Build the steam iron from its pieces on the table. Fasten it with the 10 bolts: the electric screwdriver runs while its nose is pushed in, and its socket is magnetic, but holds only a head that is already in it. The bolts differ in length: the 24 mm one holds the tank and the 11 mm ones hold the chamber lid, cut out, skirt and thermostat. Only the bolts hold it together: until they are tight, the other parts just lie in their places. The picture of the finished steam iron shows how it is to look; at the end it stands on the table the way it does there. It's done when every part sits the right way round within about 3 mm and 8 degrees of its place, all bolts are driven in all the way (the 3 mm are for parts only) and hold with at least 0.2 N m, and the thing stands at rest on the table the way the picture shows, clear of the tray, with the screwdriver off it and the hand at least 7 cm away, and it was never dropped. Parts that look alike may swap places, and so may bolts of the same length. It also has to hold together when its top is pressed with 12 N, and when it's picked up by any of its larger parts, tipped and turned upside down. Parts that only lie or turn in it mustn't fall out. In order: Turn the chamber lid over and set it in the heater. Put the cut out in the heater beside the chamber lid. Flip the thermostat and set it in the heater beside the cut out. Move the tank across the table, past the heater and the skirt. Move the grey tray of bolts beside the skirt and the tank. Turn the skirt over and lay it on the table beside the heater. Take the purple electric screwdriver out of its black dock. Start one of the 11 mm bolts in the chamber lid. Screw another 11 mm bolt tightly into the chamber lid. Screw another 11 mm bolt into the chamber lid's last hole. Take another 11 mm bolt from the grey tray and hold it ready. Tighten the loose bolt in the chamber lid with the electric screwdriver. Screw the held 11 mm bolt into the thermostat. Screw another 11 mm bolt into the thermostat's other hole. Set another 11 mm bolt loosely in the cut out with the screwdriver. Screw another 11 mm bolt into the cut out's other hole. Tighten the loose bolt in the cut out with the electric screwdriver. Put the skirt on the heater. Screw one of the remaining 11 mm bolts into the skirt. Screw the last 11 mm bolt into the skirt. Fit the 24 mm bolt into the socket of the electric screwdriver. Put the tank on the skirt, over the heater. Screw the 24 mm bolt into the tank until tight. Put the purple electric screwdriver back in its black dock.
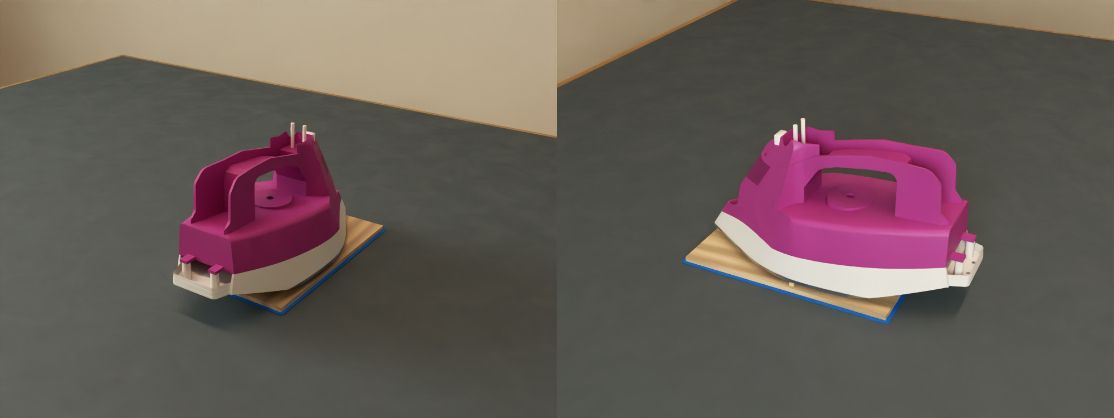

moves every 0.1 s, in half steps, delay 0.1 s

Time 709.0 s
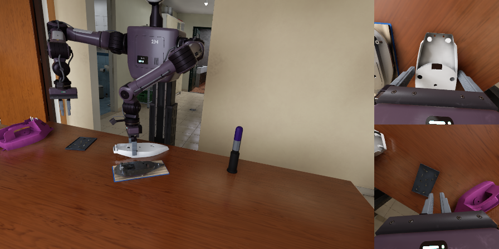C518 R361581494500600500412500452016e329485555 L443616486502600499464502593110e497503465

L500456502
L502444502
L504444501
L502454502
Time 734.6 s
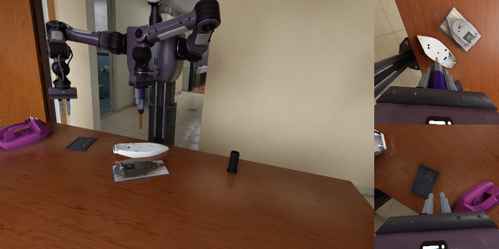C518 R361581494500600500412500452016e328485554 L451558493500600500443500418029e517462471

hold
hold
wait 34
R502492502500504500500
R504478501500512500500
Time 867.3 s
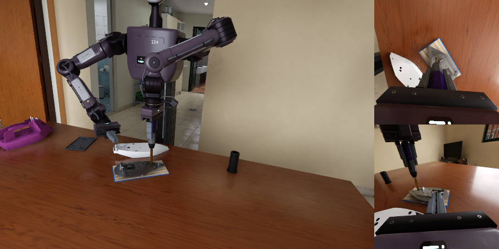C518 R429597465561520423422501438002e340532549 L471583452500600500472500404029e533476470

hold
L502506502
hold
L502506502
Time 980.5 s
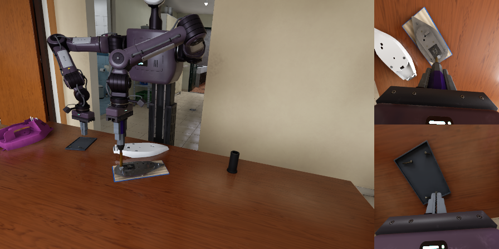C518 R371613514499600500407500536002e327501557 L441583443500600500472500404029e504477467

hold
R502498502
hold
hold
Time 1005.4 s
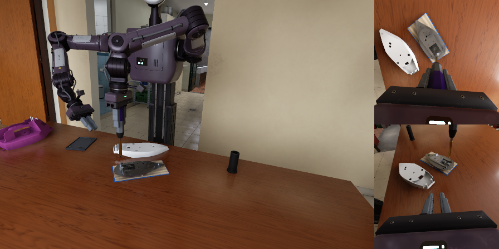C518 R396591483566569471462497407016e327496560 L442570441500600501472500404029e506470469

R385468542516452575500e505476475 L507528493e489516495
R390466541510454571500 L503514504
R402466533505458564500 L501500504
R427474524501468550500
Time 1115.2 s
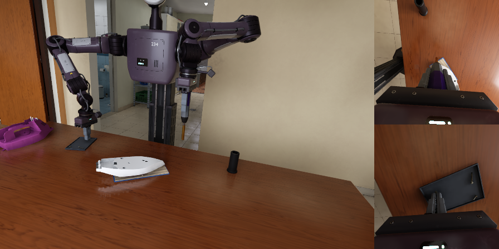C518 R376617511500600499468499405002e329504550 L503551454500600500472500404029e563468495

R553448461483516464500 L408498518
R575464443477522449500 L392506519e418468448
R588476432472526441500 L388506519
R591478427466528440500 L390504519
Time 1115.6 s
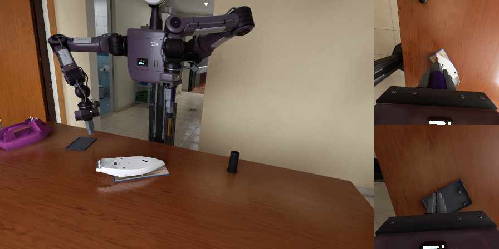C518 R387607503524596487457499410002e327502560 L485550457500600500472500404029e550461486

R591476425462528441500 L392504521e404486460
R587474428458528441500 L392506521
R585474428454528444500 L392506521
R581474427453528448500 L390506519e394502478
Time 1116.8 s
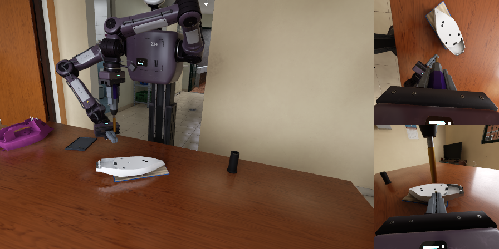C518 R429597465561519423422500438002e339533549 L428554466500600500472500404029e499460474

hold
R502498502
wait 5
R502498502500500500509
hold
hold
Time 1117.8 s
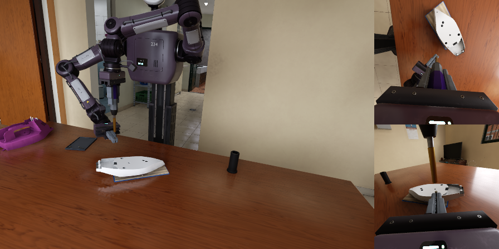C518 R429597465561519423422500438002e340533549 L428554466500600500472500404029e499460474

hold
R502500502500500500509
hold
R502498502500500500509
R502498502
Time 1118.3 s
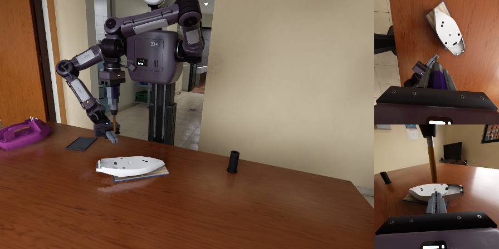C518 R429597465561519423422501438003e340534549 L428554466500600500472500404029e499460474

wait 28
L504504501
L506518499
L506526497
L506522497
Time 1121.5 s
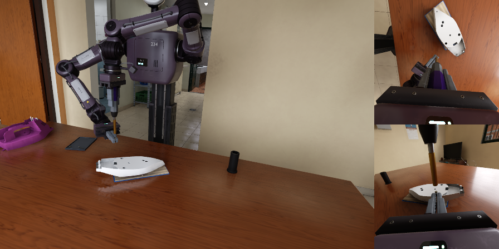C518 R429597465561519423422501438003e340534549 L428557466500600500472500404029e499461474

L504514497
L502508500
L502506502
L503504504
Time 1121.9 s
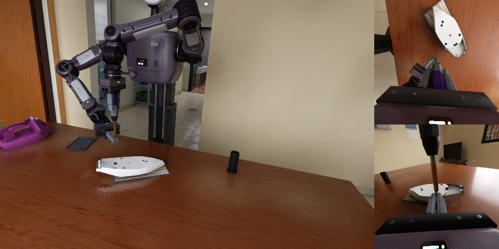C518 R429597465561519423422501438003e340534549 L429561465500600500472500404029e498463473

R502498502 L502504502
L502506502
R502494500496500499509 L502506502
R504494499491500493500
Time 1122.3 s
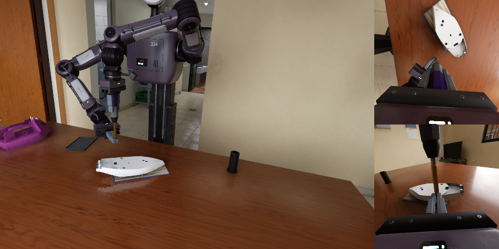C518 R429597465561519423422501438003e339533549 L428562465500600500472500404029e498464472

R504494499487500490500
R504494499485500490500
R504494499487500490500
R504494499487500490500
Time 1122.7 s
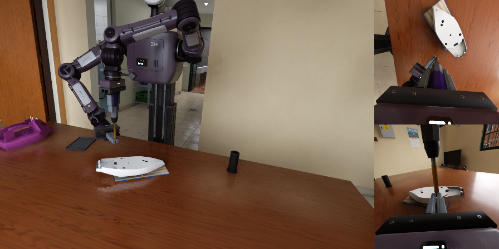C518 R429597465562508422422500438003e342537549 L428562465500600500472500404029e498464472

R504494499489500491500
R504494499493500495500
hold
R502496502
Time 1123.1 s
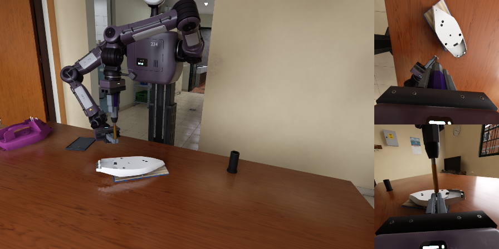C518 R429597464562501422422500438003e345541549 L429562465500600500472500404029e498464472

hold
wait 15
L504498503
L504496503
L506498503
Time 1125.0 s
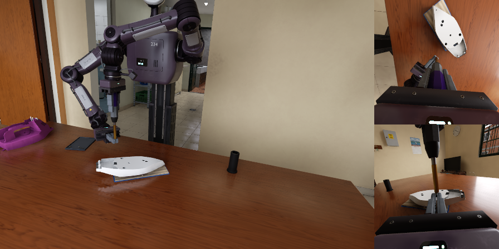C518 R429597465562501422422500438003e345541549 L429562465500600500472500404029e498464472

hold
hold
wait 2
L500500502
L500502502
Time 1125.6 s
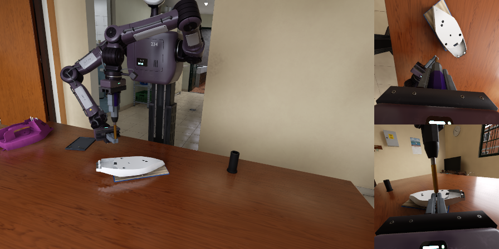C518 R429597465562501422422500438003e345541549 L429562465500600500472500404029e499464472

hold
L502502502
hold
hold
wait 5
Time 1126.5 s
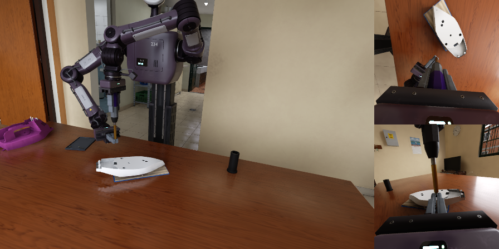C518 R429597465562501422422500438003e345541549 L429562465500600500472500404029e498464472

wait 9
L503498504
L502496502
L504496501
L506498501
hold
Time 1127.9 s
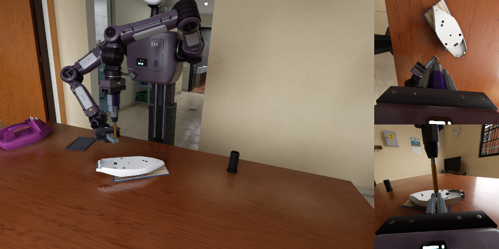C518 R429596465562500422422500438003e345541549 L429562465500600500472500404029e498464472

hold
hold
L500500502
hold
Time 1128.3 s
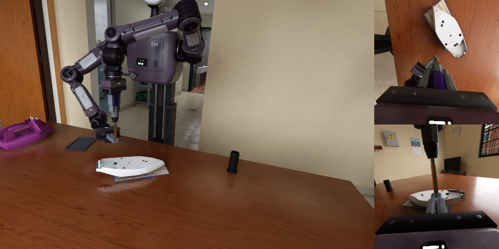C518 R429596464562500422422500438003e345541549 L429562465500600500472500404029e499464472

L500502502
L502502502
hold
hold
hold
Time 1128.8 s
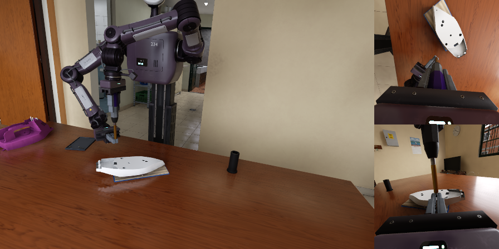C518 R429597465562501422422500438003e345541549 L429562465500600500472500404029e498464472

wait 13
L502504502
L502506502
L502506502
hold
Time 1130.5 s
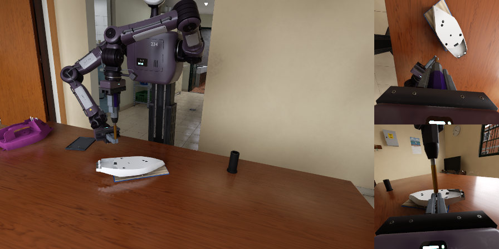C518 R429597465562501422422500438003e345541549 L429562465500600500472500404029e498465472

hold
hold
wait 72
L502500502
R502496502498500500514 L502496502
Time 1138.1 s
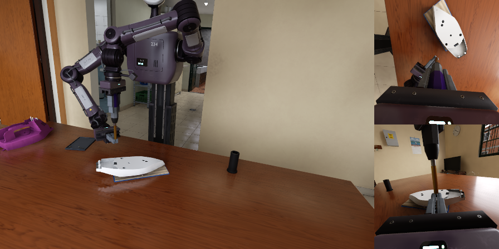C518 R429597465562501422422500438003e345541549 L429563465500600500472500404029e498465472

R502496502498500500513 L502494502
hold
hold
hold
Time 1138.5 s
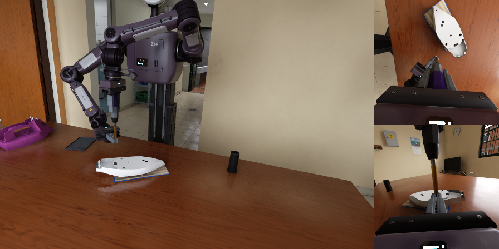C518 R429596464562500422422500438003e345541549 L429562465500600500472500404029e498465472

R502500502
hold
R493504511 L502494502
R483506524 L502490502
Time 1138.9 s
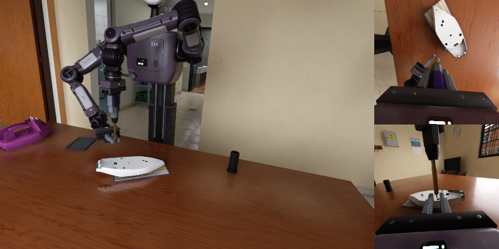C518 R429596464562500422422500438016e345541549 L429562465500600500472500404029e498465472

R480506531 L503488504
R483504526500500500497e493492507 L503486504
R502504516502502502496 L509494491
R529502504507502505509 L521504475e510498499
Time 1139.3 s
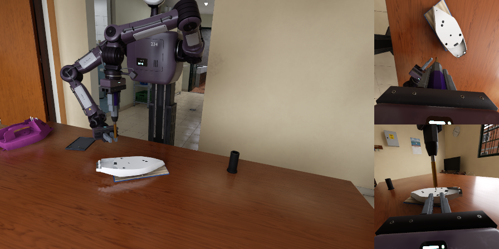C518 R425598470562500422422500438016e343539552 L429561465500600500472500404029e499464472

R558502496511504509500 L537512459
R576500492513506510497 L547516445
R586502492516506512497 L545524447
R588502492518506514497 L537532457
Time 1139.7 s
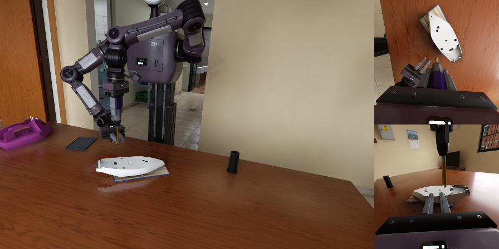C518 R435598469559509420420500440015e345541549 L435563457500600500472500404029e503465471

R587502490518508514500 L523534475
R587502488518508512500 L509528493
R582508477513506510497e556528454 L500514502
R574518462509504507497 L501504504
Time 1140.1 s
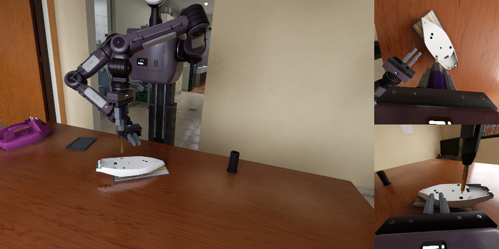C518 R455599466553525419417500445012e354547542 L440571450500600500472500404029e506469469

R560522450506502503500
R545522447
R531520458500500502504
R518514471
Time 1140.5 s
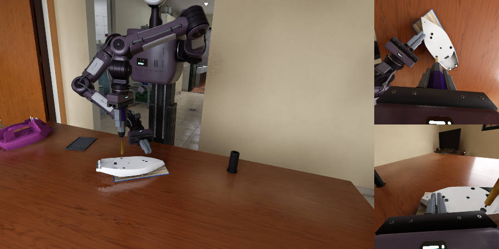C518 R468604456551531420415500447003e367552534 L440572450500600500472500404029e505469469

R508506485500500500500
hold
hold
hold
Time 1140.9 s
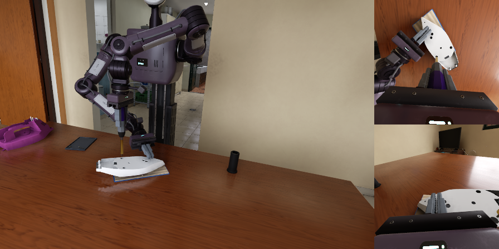C518 R471606451551531420415500447004e371553532 L440572450500600500472500404029e505469469

R502498502
hold
hold
hold
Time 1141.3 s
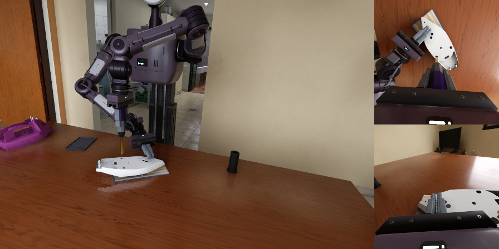C518 R471606451551531420415500447004e371553531 L440572450500600500472500404029e505469469

hold
hold
hold
hold
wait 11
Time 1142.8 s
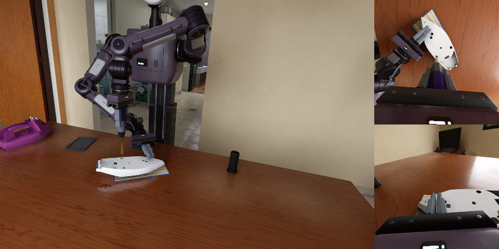C518 R471606451551531420415500447004e371553531 L440572450500600500472500404029e505469469

hold
hold
hold
hold
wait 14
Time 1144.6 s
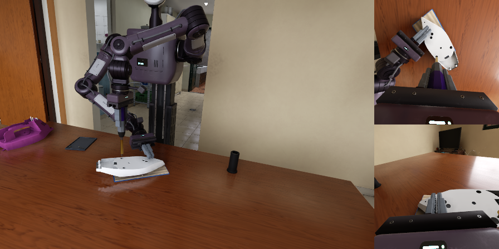C518 R471606451551531420415500447004e371553531 L440572450500600500472500404029e505469469

hold
hold
hold
hold
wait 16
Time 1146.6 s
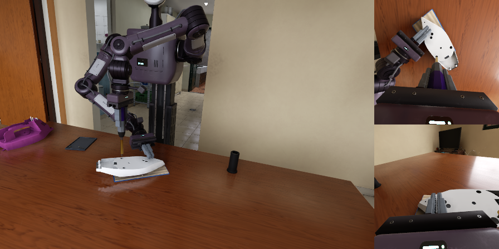C518 R471606451551531420415500447004e371553531 L440572450500600500472500404029e505469469

hold
hold
hold
hold
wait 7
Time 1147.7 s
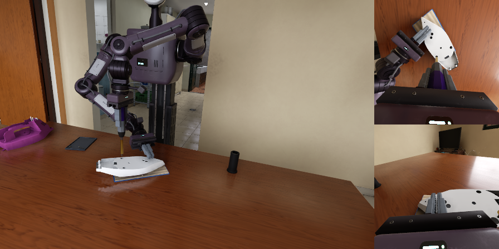C518 R471606451551531420415500447004e371553531 L440572450500600500472500404029e505469469

hold
hold
hold
hold
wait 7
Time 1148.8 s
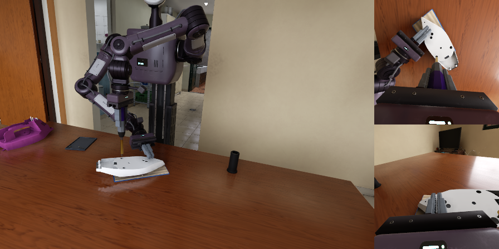C518 R471606451551531420415500447004e371553531 L440572450500600500472500404029e505469469

hold
hold
hold
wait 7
L500504502
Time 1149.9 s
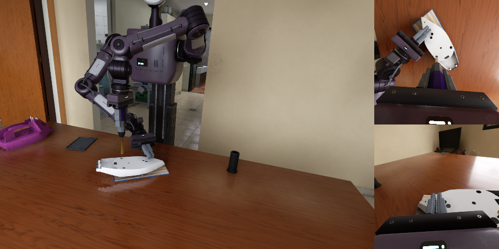C518 R471606451551531420415500447004e371553531 L440572450500600500472500404029e505469469

L501514504e490506497
L501520504
L500520502
L500514502
